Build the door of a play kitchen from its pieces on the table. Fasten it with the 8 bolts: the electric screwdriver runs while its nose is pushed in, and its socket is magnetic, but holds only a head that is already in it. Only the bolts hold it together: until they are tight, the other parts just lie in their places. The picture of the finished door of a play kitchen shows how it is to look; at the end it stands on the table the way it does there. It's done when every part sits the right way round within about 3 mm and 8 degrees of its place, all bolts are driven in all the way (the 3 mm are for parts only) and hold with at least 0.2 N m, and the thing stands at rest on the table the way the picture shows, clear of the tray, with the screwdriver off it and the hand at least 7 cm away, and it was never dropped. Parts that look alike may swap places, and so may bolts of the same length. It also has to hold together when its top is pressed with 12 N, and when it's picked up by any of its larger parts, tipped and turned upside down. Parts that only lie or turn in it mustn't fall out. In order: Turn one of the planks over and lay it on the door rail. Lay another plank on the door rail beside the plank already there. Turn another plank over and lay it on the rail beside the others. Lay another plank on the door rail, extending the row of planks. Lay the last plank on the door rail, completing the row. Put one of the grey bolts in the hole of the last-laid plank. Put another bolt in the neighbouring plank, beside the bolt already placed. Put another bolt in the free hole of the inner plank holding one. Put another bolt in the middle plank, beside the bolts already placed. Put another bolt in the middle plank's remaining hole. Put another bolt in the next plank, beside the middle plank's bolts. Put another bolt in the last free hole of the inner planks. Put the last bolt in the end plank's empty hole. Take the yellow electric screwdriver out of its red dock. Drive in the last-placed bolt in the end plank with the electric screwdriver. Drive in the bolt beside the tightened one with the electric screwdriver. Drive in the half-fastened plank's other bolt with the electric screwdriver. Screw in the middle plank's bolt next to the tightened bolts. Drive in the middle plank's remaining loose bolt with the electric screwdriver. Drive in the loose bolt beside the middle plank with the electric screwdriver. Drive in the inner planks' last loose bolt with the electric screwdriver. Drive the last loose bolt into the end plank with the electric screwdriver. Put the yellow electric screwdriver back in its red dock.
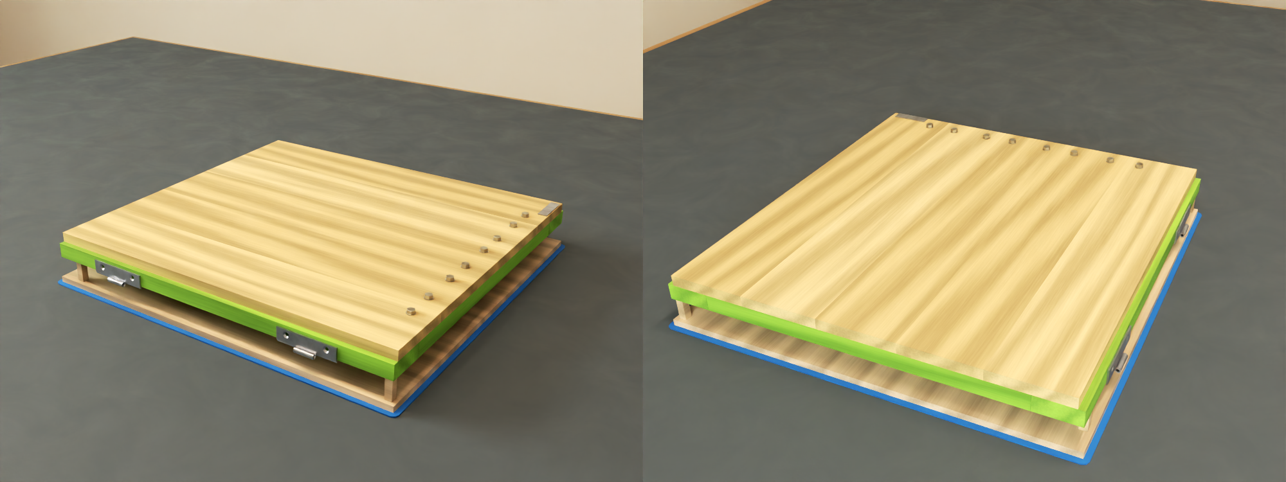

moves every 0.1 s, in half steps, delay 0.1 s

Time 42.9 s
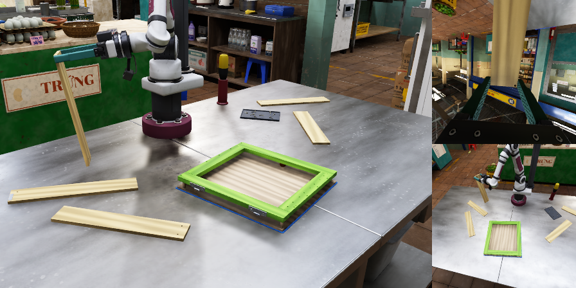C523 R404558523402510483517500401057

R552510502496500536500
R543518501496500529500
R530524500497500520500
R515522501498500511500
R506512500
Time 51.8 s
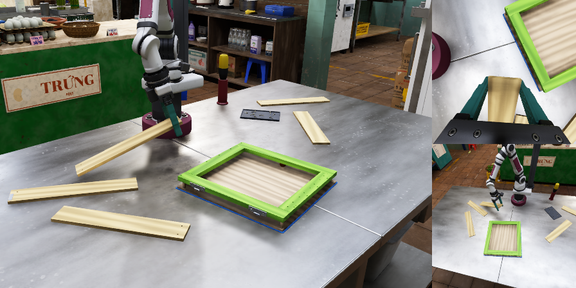C523 R476612535525596512545499411057

R525516505492442512500
R521516505492442512500
R518518502489440510500
R515520499488440509500
R512522493488442507500
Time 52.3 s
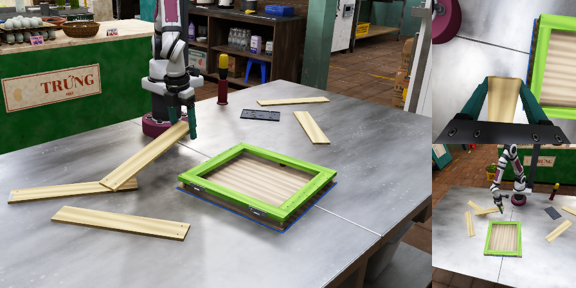C523 R481617535508599512585499447057

R510524492487442505500
R508526488484442504500
R509526484484442504500
R509528479485442501500
R510530475485442499500
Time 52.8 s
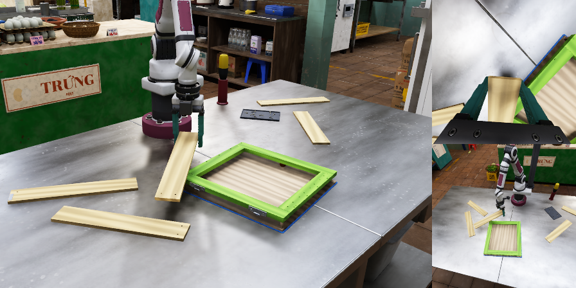C523 R484624532501600502600499499057

R509534473485444499500
R509538473485450499500
R507538478489464498500
R503534486492478496514
R501524491497490497511
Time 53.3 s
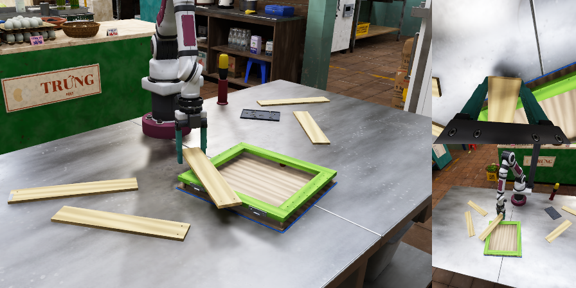C523 R486634526503600493593500537057

hold
hold
hold
hold
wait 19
R500494500
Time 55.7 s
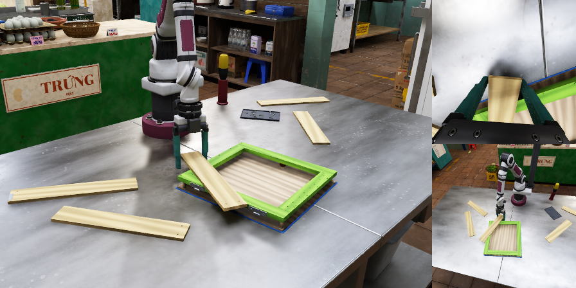C523 R486635525504600493592499538068

R501482497
R506468487501500502500
R512456468
R519452448503500503500
R530458431505500502500
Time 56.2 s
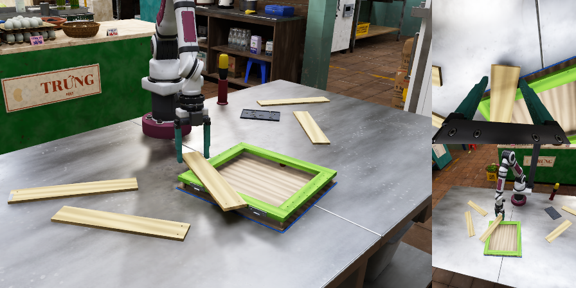C523 R488626519502600494593500538068

R537470420507498502500
R538480413507498502500
R535494417505500502500
R530512427503500501500
R524524449
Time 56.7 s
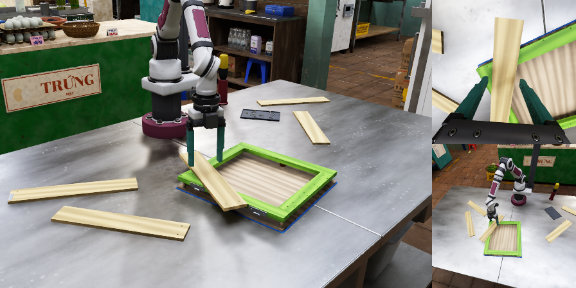C523 R497622499500600500592500538068

R515530471500498500500
R507526489
hold
hold
hold
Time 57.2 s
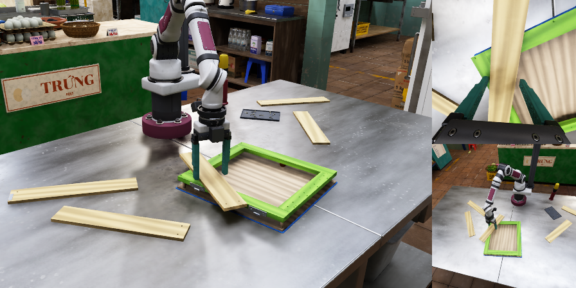C523 R499627495500600500592500539068

hold
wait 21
R497502499500502500500
R496506500503502501460
R496506500503502501460
R497502499500500500460
